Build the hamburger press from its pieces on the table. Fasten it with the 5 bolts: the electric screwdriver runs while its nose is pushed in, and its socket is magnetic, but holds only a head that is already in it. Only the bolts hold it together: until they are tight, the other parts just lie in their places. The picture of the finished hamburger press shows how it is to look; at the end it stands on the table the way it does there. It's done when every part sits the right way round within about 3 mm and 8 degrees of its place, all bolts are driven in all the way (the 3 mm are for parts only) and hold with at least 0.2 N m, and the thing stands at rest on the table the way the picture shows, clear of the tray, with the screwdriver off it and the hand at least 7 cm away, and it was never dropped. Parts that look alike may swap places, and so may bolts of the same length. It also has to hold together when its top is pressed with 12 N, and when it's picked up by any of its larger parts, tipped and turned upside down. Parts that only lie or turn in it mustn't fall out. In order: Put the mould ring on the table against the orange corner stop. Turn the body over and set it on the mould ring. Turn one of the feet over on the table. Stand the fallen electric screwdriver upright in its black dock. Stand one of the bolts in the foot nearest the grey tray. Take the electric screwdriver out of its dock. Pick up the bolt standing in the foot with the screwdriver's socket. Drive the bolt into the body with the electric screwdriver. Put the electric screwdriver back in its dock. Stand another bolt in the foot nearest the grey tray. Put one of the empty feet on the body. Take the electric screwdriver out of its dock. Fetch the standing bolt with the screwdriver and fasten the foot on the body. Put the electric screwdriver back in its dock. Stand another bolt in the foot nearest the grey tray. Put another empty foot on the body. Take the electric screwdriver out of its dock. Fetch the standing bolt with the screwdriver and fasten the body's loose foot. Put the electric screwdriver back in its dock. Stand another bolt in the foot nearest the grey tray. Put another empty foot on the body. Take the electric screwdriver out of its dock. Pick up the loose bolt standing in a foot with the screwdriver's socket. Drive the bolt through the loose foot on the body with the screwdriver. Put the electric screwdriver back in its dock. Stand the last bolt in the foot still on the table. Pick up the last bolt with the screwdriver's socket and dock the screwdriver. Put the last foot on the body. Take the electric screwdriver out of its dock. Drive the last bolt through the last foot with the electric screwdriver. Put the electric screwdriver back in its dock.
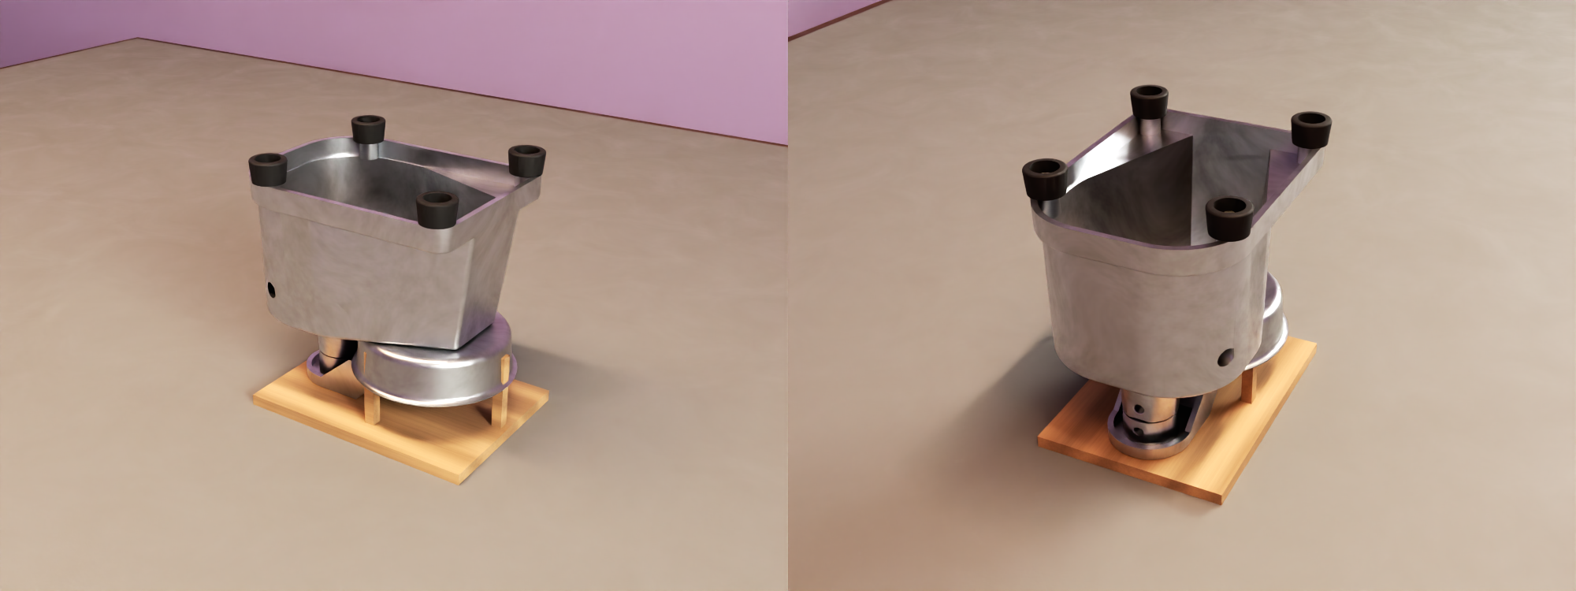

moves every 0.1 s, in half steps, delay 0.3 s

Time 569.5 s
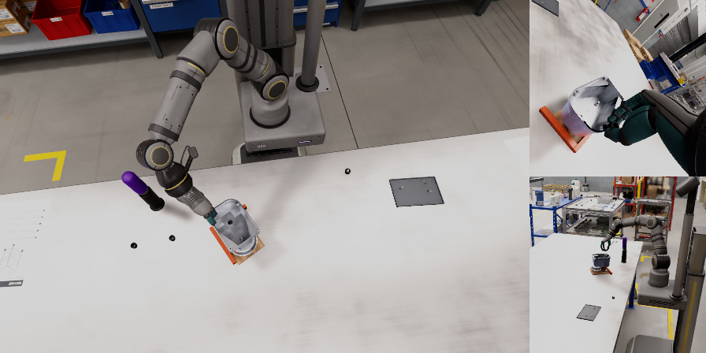C562 R457678314498600500569501428011t513526605i520546606m506552606e468615402

R504518498
R500514500
R499510498
hold
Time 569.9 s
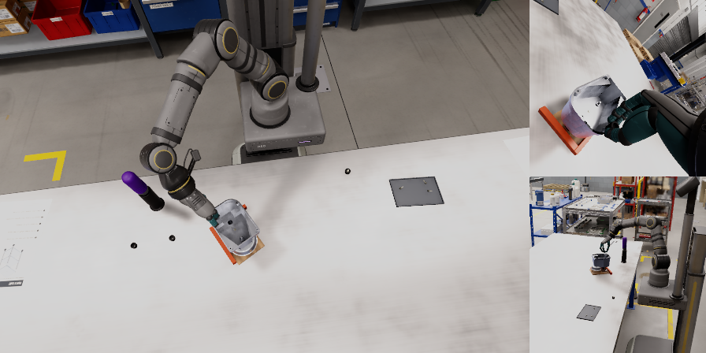C562 R458680314498600500569501428010t513526605i520546606m506552606e468615401

R497504499
hold
hold
hold
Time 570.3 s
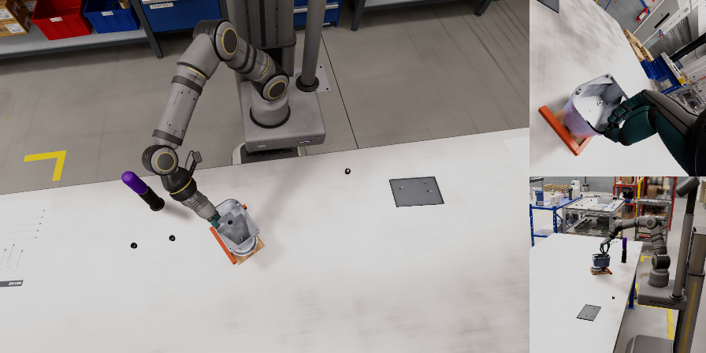C562 R458682314499600500569501428010t513526605i520546605m506551606e467616401

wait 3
Rt500502500m500498500
Rt500501500i500500499m500499500
Rt500499500i500501500m500501500
Rt500499500i500502500m500502500
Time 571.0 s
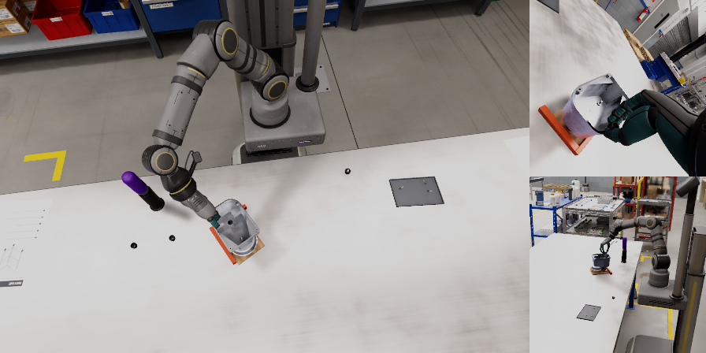C562 R458682314499600500569501428010t513526605i520546605m506551606e467616401

Rt500498500i500503501m500503500
Rt500497499i500504500m500504500
Rt500493499i500512500m500509500
Rt500493500i500512500m500511501
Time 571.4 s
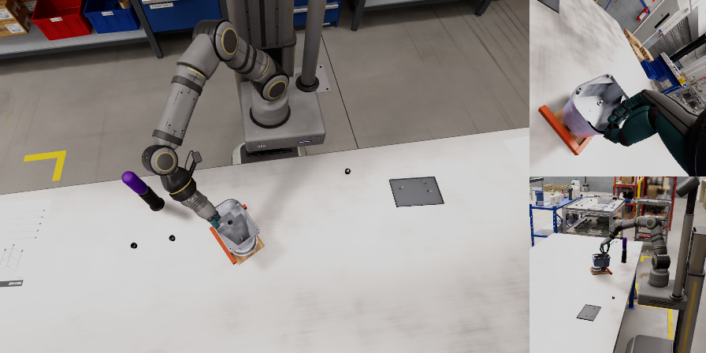C562 R458682314499600500569501428013t513524605i520547605m506552605e467616401

Rt500496500m499511501
Rm499509501
hold
hold
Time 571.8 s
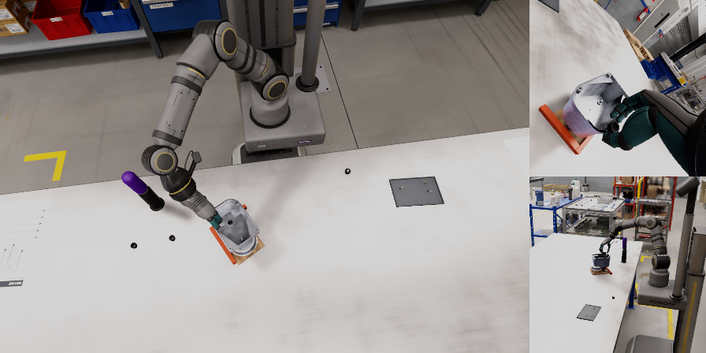C562 R458682314498600500569501428028t513518604i520558605m506559605e467616401

R502498499
R502488499m501502501
R502478499m501501501
R498466496m501498500
R495464496m500496500
